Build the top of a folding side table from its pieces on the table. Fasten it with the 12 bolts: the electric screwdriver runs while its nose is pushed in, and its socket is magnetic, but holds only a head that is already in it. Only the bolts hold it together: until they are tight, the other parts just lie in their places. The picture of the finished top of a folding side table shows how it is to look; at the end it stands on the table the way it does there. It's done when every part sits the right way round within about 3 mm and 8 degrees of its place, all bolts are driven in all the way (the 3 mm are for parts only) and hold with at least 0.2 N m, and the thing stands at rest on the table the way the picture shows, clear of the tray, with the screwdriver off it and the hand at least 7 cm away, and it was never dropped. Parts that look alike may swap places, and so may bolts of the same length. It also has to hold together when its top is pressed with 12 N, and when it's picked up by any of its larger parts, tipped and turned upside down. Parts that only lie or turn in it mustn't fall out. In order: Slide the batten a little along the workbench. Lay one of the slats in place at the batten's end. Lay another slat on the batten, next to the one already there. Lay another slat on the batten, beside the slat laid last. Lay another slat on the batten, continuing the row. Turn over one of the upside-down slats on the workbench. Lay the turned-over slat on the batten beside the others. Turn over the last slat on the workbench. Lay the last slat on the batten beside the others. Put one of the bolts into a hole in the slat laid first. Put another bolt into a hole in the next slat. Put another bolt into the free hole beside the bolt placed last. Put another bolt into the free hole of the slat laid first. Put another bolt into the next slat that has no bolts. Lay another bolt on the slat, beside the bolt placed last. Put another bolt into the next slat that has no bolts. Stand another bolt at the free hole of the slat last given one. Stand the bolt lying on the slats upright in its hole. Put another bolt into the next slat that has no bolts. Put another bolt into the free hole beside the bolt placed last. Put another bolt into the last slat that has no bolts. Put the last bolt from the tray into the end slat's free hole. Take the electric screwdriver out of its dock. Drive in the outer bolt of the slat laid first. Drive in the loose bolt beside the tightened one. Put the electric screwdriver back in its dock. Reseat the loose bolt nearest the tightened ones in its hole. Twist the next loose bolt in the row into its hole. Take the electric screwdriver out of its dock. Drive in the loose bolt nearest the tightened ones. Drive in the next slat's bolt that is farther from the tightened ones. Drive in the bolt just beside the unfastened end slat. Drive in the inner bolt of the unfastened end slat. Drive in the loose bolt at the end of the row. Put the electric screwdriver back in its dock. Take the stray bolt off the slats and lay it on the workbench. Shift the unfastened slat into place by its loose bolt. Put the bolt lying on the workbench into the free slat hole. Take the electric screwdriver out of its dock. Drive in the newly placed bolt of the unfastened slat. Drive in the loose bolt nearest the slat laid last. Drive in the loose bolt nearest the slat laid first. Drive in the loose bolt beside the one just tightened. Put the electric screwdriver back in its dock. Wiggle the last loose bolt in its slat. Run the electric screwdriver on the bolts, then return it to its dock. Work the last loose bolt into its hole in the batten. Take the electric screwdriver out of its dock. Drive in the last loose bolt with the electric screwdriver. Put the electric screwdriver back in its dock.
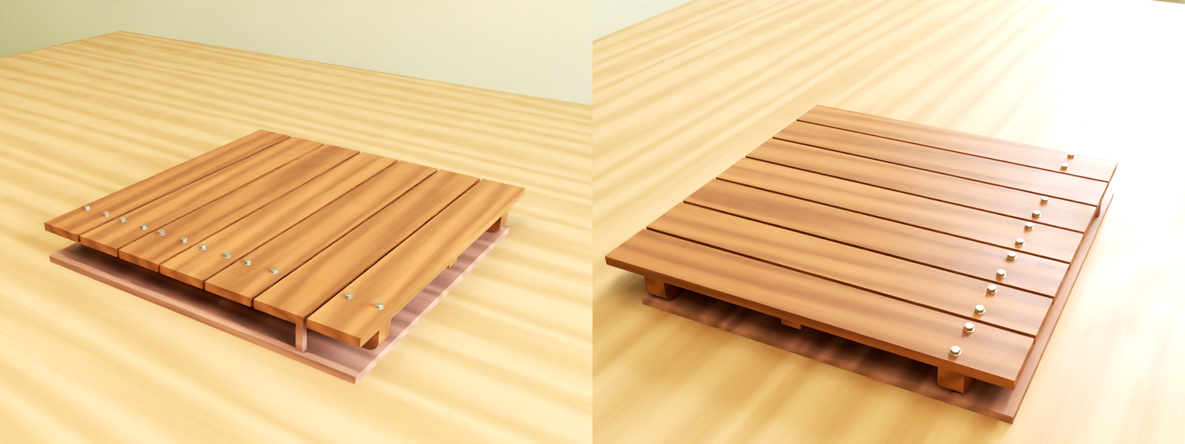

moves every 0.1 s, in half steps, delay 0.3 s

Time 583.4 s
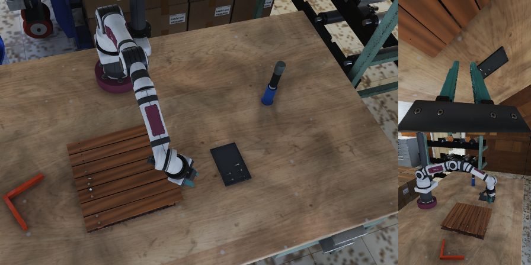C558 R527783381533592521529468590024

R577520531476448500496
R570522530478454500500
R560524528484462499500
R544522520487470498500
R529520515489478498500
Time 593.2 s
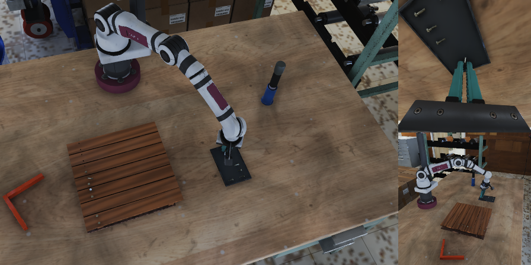C558 R552798417504597524402499520006

hold
hold
R500500500500500500515
R500500500500500500504
hold
hold
R500502500
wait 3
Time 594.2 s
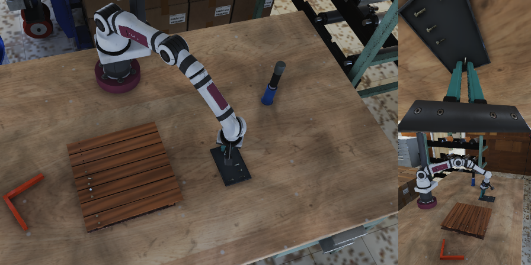C558 R552798417504597524402499520010

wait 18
R500500500
R500496500
R500492500
R496488501497500505500
R491486504496502511505
R483488505491504518500
R477492506484504523500
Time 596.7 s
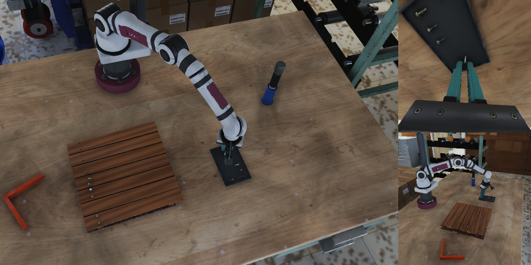C558 R552796417502597523402498520010

R469496506475506531500
R464500504468508536500
R465498498462506535500
R470496493455504534504
R478492490450502529500
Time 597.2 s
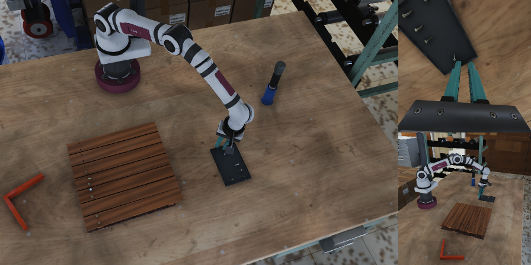C558 R545795418480598506406480528015

R488490488447500524504
R498488486446496518500
R506486489445490512500
R519486493444486506500
R532490496447482499500
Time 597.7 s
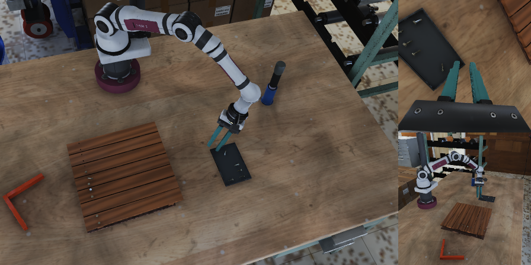C558 R539793415459584464412474540021

R539496501455480496500
R540504507462480493500
R534508510472482493500
R526510510482484493500
R515510505491490496500
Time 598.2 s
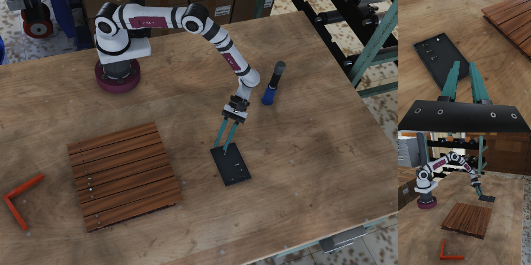C558 R547791414469559426406493534021

R507510503
R502506502
hold
hold
R500500500
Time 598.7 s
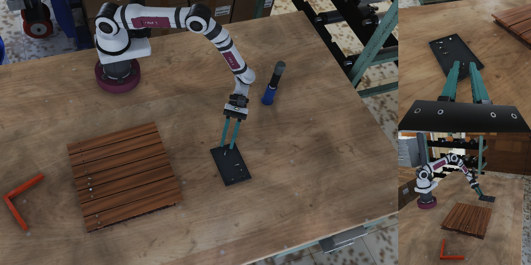C558 R551793416476553419404499527021

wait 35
R500500498498500498496
R499502496498498498500
R501504492500498500492
R500506490500496500500
R498508490500496500500
R499510494
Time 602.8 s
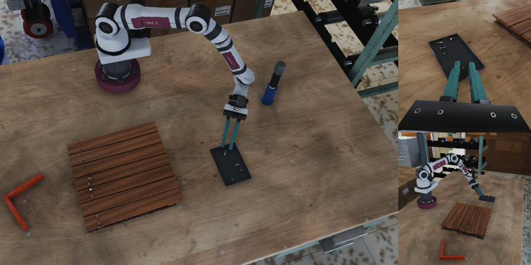C558 R551794415477553418403499526013

R501510496
R502508498
R500508500
R500506500
hold
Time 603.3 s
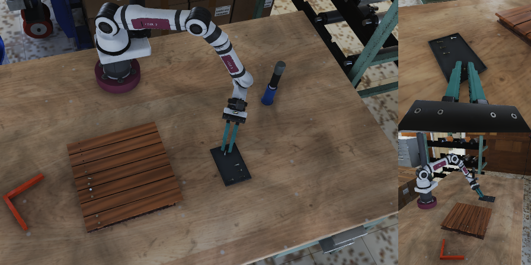C558 R551796413479553418403499525013

R500502500
R500502500500500500487
hold
hold
hold
hold
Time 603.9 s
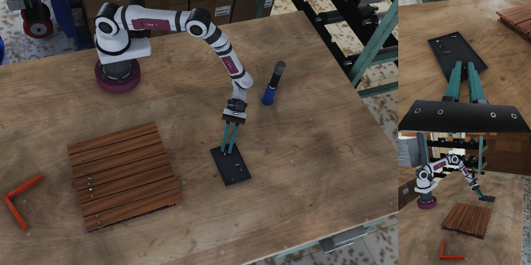C558 R551797413479553418403499524007

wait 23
R500498500
R500494500
R495486497502502500500
R488480492502504502500
R476476482505508503500
R460474473509514503500
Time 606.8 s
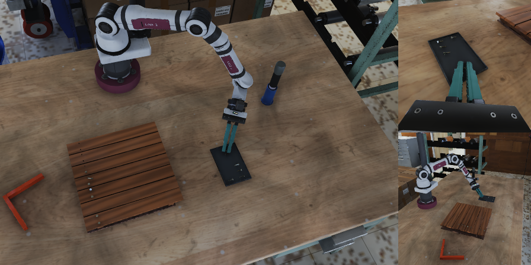C558 R551795413479553418403499525006

R445476465511520502500
R429478456515526503500
R418480454519530503500
R411482457521530502500
R405482460520532500500
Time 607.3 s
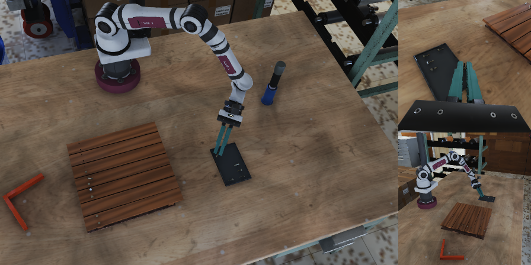C558 R539789405466560427408494538006

R404484463522532498500
R403486469524532496500
R402486475525530493500
R403486479527530491500
R400488486526532487500
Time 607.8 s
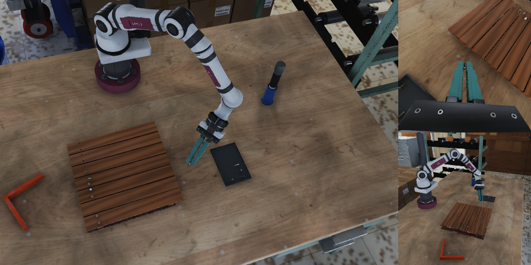C558 R514785394450573454422485561006

R401490492526532485500
R402492497527532481500
R405494503526530477500
R408496507524530473500
R410498510523532469500
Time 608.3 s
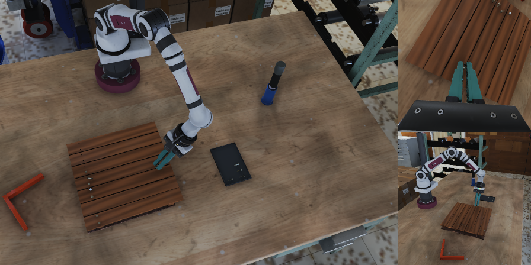C558 R488782391453588489439477576006

R415498511521532468500
R419500511516530465500
R421502510511530461500
R425502510507530462500
R426502507501530463500
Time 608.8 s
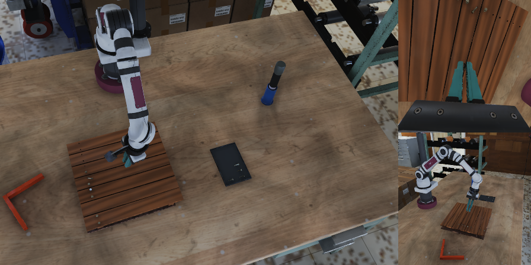C558 R464781392483597517456477587006

R426504505495530462500
R427504503491530463500
R435506500490528469500
R444512496490524477500
R457516496491518485500
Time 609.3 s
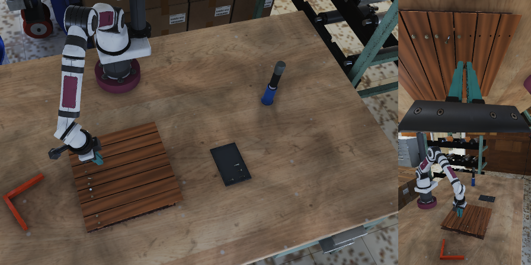C558 R444781394525596516476490597006

R469518497492512491500
R484518499495506495500
R494514501
R498508500
R500504500
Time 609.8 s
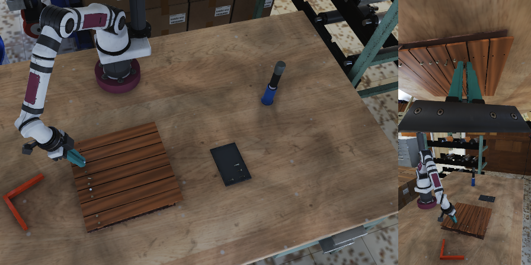C558 R434785392540591504490500599006

hold
hold
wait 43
R498502498
R497502496500500498500
R500504498
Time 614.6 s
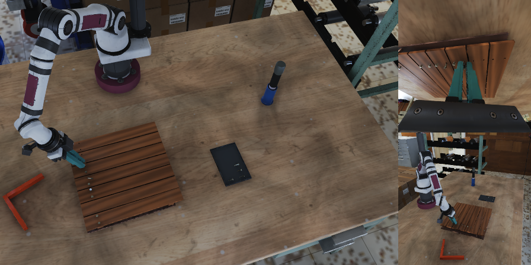C558 R434787393540591504490500599006

R500506500
hold
R502502500
R502502500
R500504500
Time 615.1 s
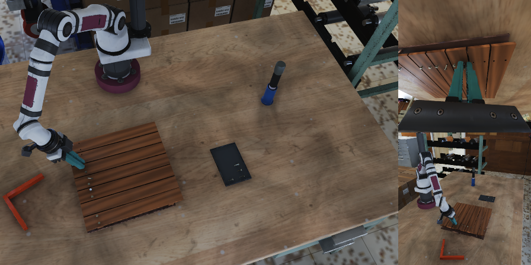C558 R433788392541591504490500599006

hold
R500504500
hold
hold
hold
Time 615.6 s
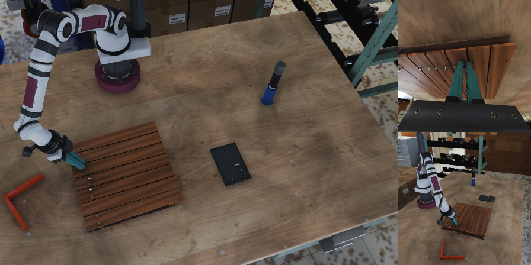C558 R433788392541591504490500599006

hold
R500500500500500500514
R500500500500500500506
hold
R500502500
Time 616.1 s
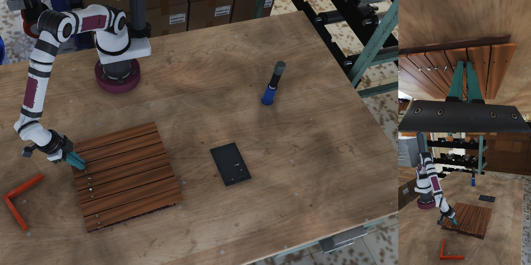C558 R434788392541591504490500599007

hold
hold
hold
hold
hold
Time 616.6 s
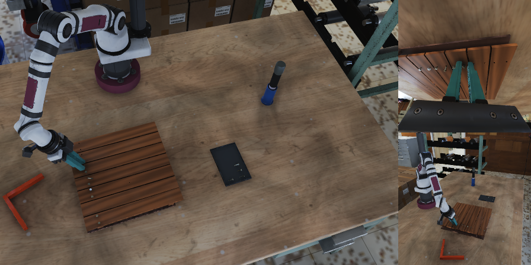C558 R434789392541591504490500599012

hold
hold
hold
hold
hold
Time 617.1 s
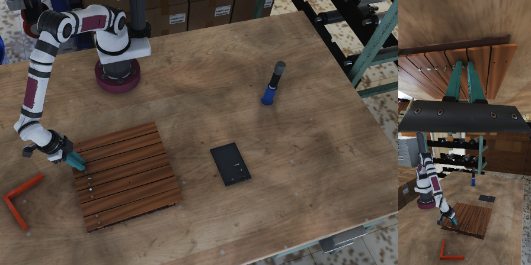C558 R434789392541591504490500599012

hold
hold
hold
hold
hold
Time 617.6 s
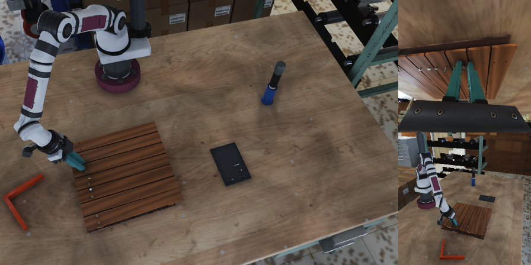C558 R434789392541591504490500599012

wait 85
R500496500
R500492500
R502488502502498502500
R505486503505498505500
R509484504510496508500
R514482508519494513500
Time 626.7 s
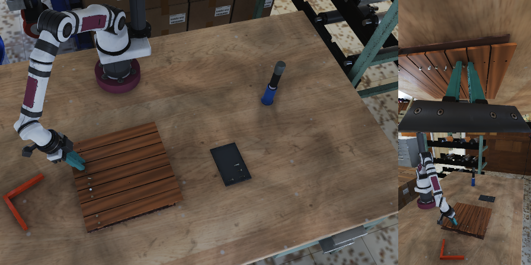C558 R434788392541591504490500599012

R514482510524492522500
R512486510528492533500
R507490507528496542504
R500494502523498549500
R497494496519500551500
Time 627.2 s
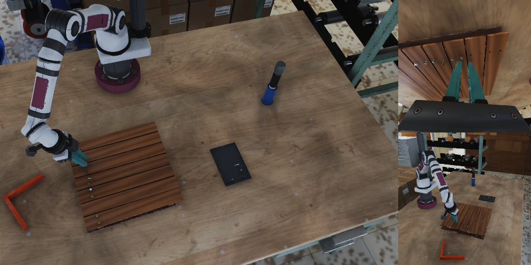C558 R436783394526594520486483598012

R496494491514500554500
R498496486508502555500
R499498484504502556500
R500500480498502555500
R504500475492502554500
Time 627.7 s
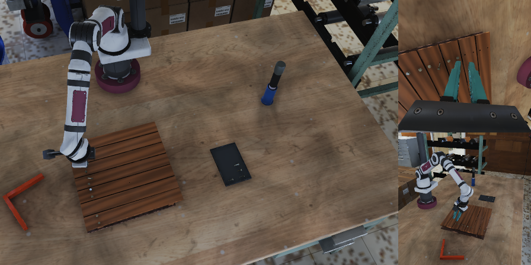C558 R436781394481591537499462593016

R507500472486500555503
R513500471483498554500
R517504472480498548500
R518508474479496540494
R516510479481496532500
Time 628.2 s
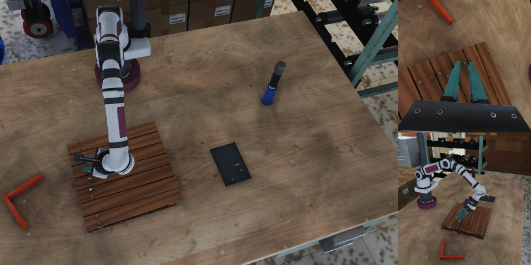C558 R437781387439572532519474595017

R514510485484496523500
R510512490488496514500
R505512495495498507500
R502508498498498502500
hold
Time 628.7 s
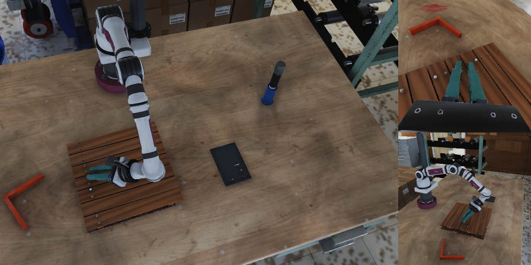C558 R441784382418554519521497598013

R500500500500500500500
hold
hold
hold
hold
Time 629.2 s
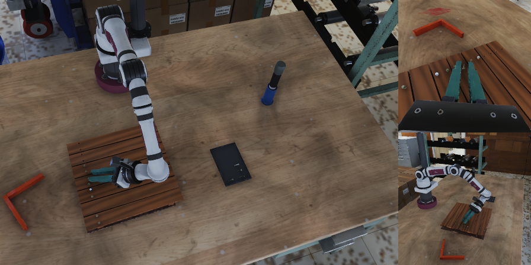C558 R442785381417553518520499598013

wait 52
R500502500500500500503
R496504501500502500500
R492506499500502500497
R492510499500502500500
R494512501500502500500
R496512501
R500510500
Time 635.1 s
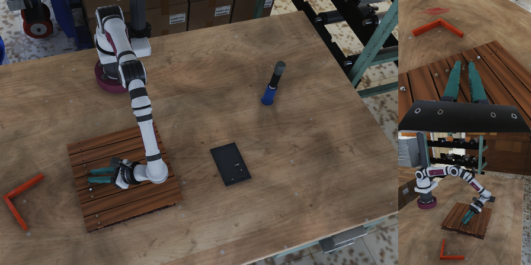C558 R440786381417553519521499598010

R500506500
R500504500
hold
hold
R500500500500500500490
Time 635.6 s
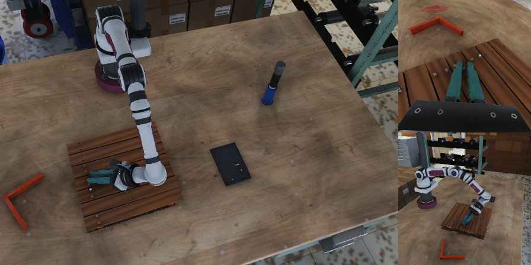C558 R440789381417553519522499598010

hold
hold
hold
hold
hold
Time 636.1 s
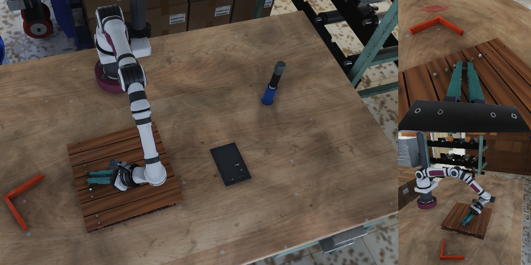C558 R440789381417553519522499598006

hold
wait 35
R500496500
R500492500
R498488502501502496500
R499486506502502489500
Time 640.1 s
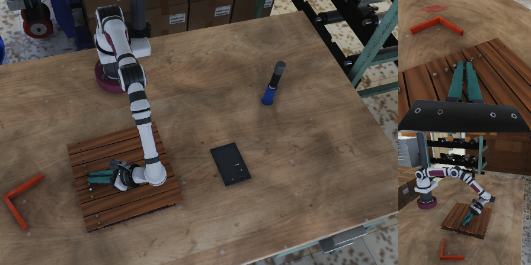C558 R440789381417553519522499598006

R500490510503504481500
R501494514503506473500
R506500519503510463500
R512506522502512455500
R520510523497514450500
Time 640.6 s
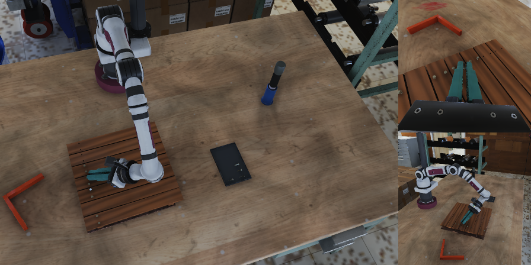C558 R440786383424561522524495597006

R526510520492516447500
R533506514488520447500
R536502510483522450500
R535498504479524453500
R534494496478526455500
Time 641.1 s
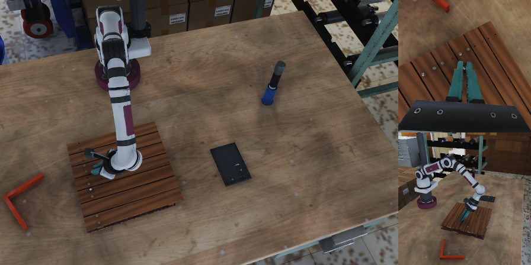C558 R445788389460587527531485594006

R526488489476530460500
R520486486473534464500
R511484482472538470500
R500484480473540474500
R486484480474542478500
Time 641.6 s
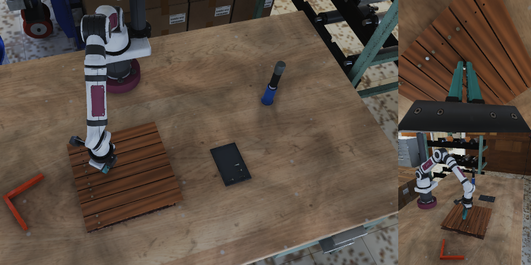C558 R454786388504599512548488587006

R472484481474546482500
R461488485477546488500
R452492490480546491500
R451502497485542497500
R456512502490534500500
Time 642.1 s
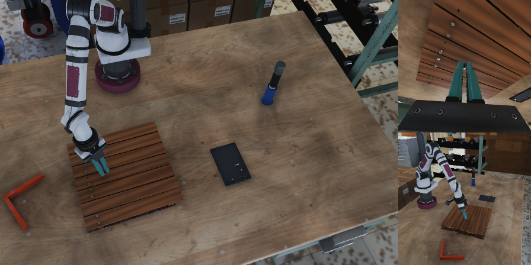C558 R450781382523595481577494564006

R466518504494524501500
R476518504496516503500
R489516504
R496514503
hold
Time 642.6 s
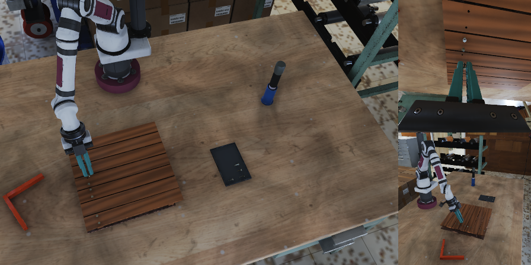C558 R439784381517592464593498537006

R500502500
hold
hold
hold
hold
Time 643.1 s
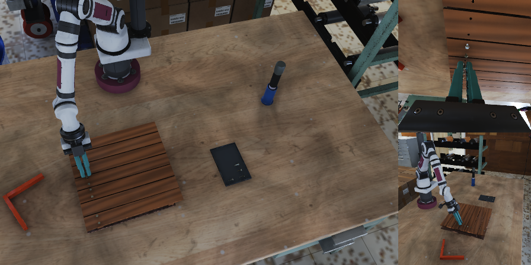C558 R437786382515592463594499535006

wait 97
R500500500500500498500
R498504502499500494500
R499506504499500492500
R501506504
hold
R500504500
R500504498
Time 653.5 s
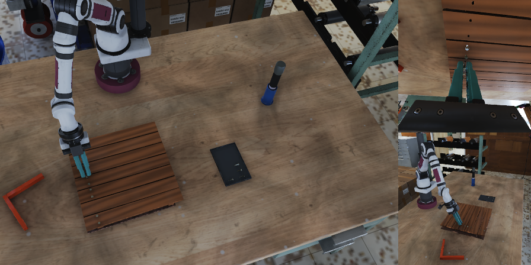C558 R437787382519591463594495535006

R500504498
R500504500
R500504500
R500504500
hold
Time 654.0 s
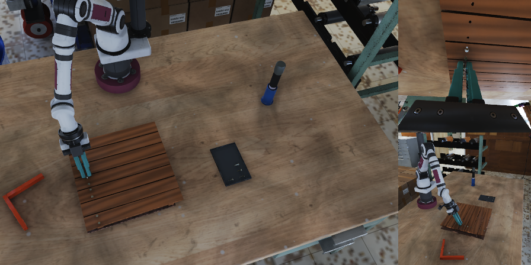C558 R437788382519591463593495535006

hold
R500500500
hold
hold
R500500500500500500514
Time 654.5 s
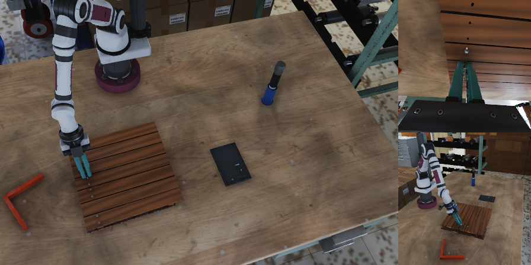C558 R438788382519591463593495535006

R500502500500500500506
hold
hold
hold
hold
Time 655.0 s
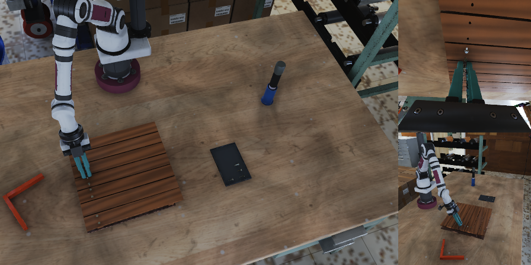C558 R438789382519591463593495535016

hold
hold
hold
hold
hold
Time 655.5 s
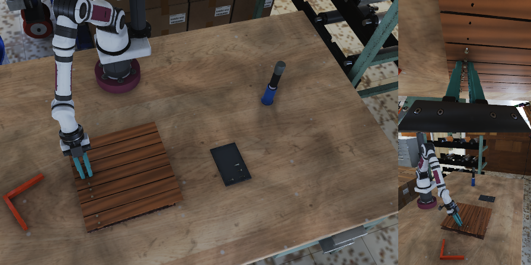C558 R438789382519591463593495535012

hold
hold
hold
hold
hold
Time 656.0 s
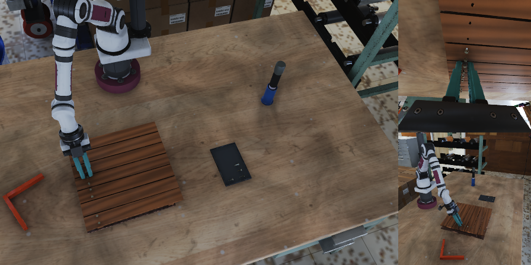C558 R438789382519591463593495535012

hold
hold
hold
hold
hold
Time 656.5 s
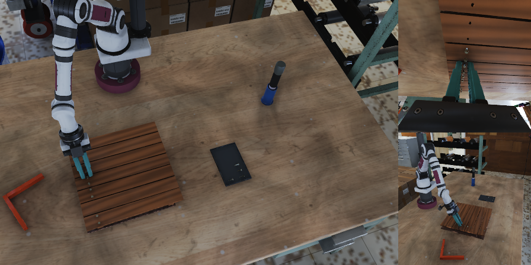C558 R438789382519591463593495535012

hold
hold
hold
hold
hold
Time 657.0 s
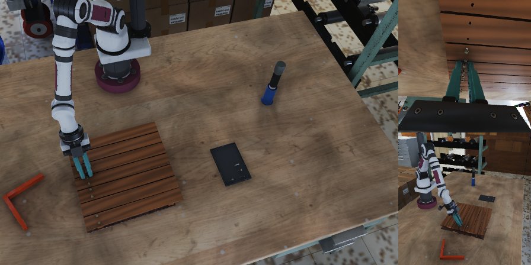C558 R438789382519591463593495535012

hold
hold
hold
hold
hold
